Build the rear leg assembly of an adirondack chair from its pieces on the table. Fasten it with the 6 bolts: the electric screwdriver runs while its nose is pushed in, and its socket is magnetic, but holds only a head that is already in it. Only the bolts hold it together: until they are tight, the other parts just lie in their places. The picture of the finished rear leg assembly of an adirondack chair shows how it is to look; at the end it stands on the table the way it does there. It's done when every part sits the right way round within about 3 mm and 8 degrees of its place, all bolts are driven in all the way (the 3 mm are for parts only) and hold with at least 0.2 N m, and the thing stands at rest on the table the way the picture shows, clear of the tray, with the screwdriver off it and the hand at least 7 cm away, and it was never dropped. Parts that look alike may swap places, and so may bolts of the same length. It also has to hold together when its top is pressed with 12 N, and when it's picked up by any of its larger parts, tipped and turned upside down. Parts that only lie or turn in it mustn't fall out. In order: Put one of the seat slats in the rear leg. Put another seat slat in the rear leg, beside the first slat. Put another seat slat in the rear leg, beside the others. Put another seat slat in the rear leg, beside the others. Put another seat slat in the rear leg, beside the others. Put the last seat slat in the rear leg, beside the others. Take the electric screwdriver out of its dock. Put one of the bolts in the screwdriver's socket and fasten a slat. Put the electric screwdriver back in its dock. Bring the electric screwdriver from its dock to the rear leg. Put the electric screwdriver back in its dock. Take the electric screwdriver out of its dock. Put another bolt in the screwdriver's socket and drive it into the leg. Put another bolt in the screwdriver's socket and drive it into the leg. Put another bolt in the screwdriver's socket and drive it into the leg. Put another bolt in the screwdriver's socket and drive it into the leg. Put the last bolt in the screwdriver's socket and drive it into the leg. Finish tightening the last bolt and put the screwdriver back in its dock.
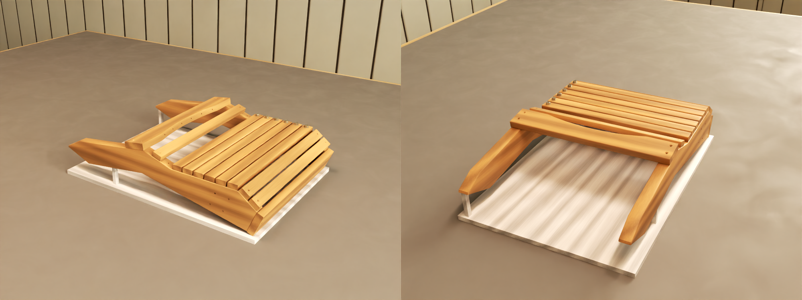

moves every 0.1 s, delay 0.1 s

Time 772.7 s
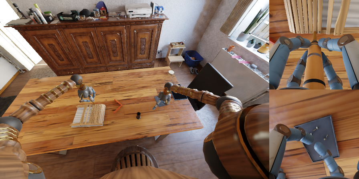C552 R581740393501600500435500576009t500486663i646500658m500514663r356500660e634621317 L391703379502600502433502426028t500527679i524499679m500479680r477499679e351615282

hold
Li498501499m500502499
Lr502501499
L500501498m500503499
hold
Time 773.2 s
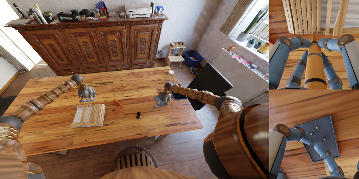C552 R580740393501600500435500576009t500486663i646500658m500514663r356500660e634621317 L391703379501600501433501426028t500526678i524499679m500479680r477499679e351615283

Li497501499
hold
Lm500504499r503501499
L499501498m500504498
hold
Lt500499499i497502498
Lm500504498
Lr503501498
Li496501498
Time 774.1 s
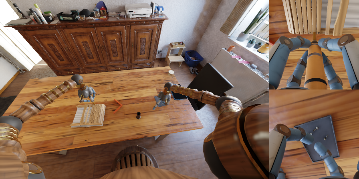C552 R580740393501600500435500576009t500486663i646500658m500514663r356500660e634621317 L391703379501600501433501426027t500526678i524499678m499480680r477499679e351615283

Lm500505498
Lr504501499
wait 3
Lt500498500
Li495501499r504501498
hold
Lm500506497
Lt500499499i495501498
hold
Lr505500498
hold
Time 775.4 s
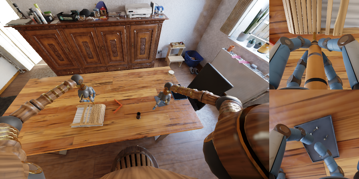C552 R580740393501600500435500576009t500486663i646500658m500514663r356500660e634621317 L391703379501600501433501426027t500526678i523499679m499480680r477499679e351615283

Lt500498499i495501497
Lr505500497
hold
hold
Lm499506497
hold
hold
Lm500507497
Lt500498499r506500498
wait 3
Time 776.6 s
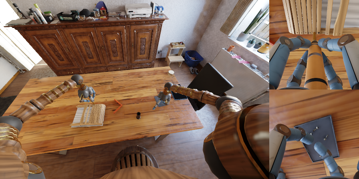C552 R580740393501600500435500576009t500486663i646500658m500514663r356500660e634621317 L391703379501600501433501426026t500526678i523499678m499480680r478499679e351615283

hold
hold
hold
Li494501498
Li494501497
hold
Lt500497499r506500497
Lt500497498
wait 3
Lm500508497
Lt500501499i498501498m500504497r502500497
Lt500502499i499501497m500503496r501500497
Lm499502496
Lt500502500i499500498m499502497r501500498
Lt500501501i500500499m500502498r500501499
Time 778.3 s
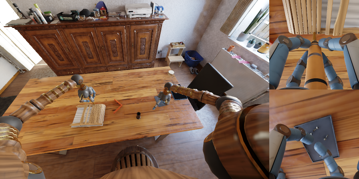C552 R580740393501600500435500576009t500486663i646500658m500514663r356500660e634621317 L391703378501600501433501426029t500528677i524500677m499479678r477499677e351615283

Lt500499501i501500500m500501499r500501500
Lt500501502i504500502m501499500r496501502
L500500499t500498501i505500502m501498501r496501502
L500499499t500499501
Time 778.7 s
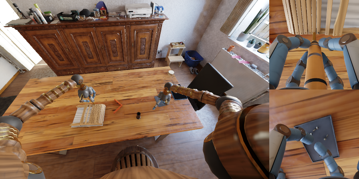C552 R580740393501600500435500576009t500486663i646500658m500514663r356500660e634621317 L391703378500600501433501426031t500528678i525500677m499478678r475500677e351615283

L499499498t500498499i497500499m500502499r503500499
Lt500495497i491500496m500507496r509500496
Lt500494496i488500495m500510494r512500495
Lt500495498m500512495
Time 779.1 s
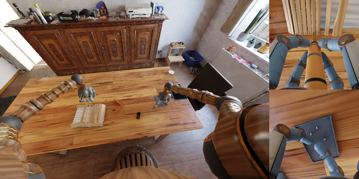C552 R580740393501600500435500576009t500486663i646500658m500514663r356500660e634621317 L391703378500600501433501426028t500526677i525500677m500478678r476500677e351615283

L500500498i493500498
L500501498
Lm500510495
Li494500497r507499497
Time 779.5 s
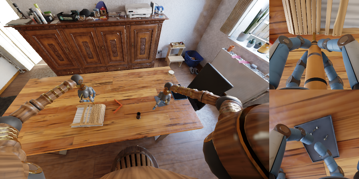C552 R580740393501600500435500576009t500486663i646500658m500514663r356500660e634621317 L391703378500600501433501426026t500525677i523500677m500479678r478501677e351615282

hold
hold
hold
hold
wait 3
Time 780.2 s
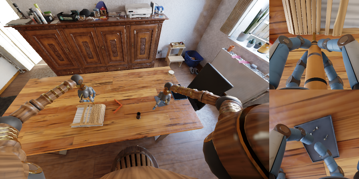C552 R580740393501600500435500576009t500486663i646500658m500514663r356500660e634621317 L391703378501600501433501426026t500525677i523500677m500479678r478501677e351615282

hold
hold
hold
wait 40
L500503499
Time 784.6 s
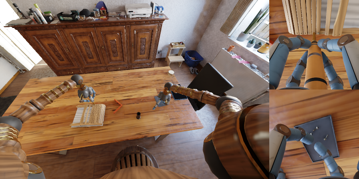C552 R580740393501600500435500576009t500486663i646500658m500514663r356500660e634621317 L391703378501600501433501426026t500525677i523500677m500479678r478501677e351615282

L500504499
L500505499
L500506499
L500507498
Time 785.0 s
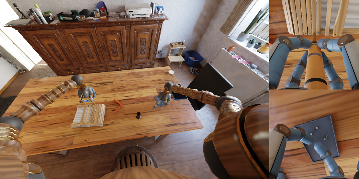C552 R580740393501600500435500576009t500486663i646500658m500514663r356500660e634621318 L391704379500600501433501425026t500525677i523500676m500480678r478501677e351615283

L500507498
L499508498
hold
L500509498
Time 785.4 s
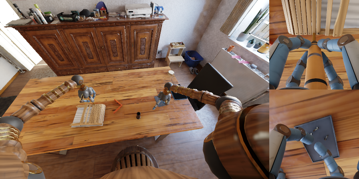C552 R580740393501600500435500576009t500486663i646500658m500514663r356500660e633621318 L391705379500600501433501426025t500524677i523500676m500480677r478501676e351616283

hold
L499510498
hold
L500511498
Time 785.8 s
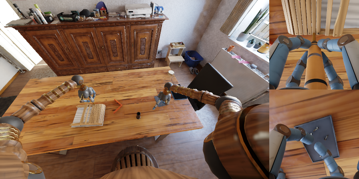C552 R580740393501600500435500576009t500486663i646500658m500514663r356500660e633621318 L390705379500600501433501425025t500525677i523500676m500480677r478501676e351616283

L500512498
L499512498e503502504
L499513498
hold
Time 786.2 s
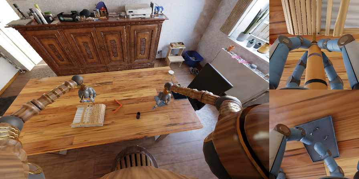C552 R580740394501600500435500576009t500486663i646500658m500514663r356500660e633621318 L390705379500600501433501426025t500525677i523500676m500480677r478501676e351616284

L499514498
L499515498
hold
L499516498
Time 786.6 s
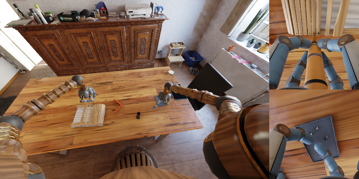C552 R580740394501600500435500576009t500486663i646500658m500514663r356500660e633621319 L390705380500600501433501426025t500525677i523500676m500480677r478501676e351615284

hold
hold
L499516497
hold
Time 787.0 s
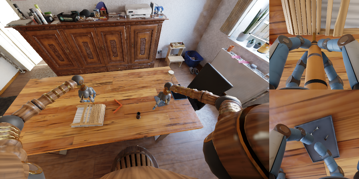C552 R580740394501600500435500576009t500486663i646500658m500514663r356500660e633621319 L390705380500600501433501426025t500525677i523500676m500480677r478501676e351616285

hold
L500516497
hold
hold
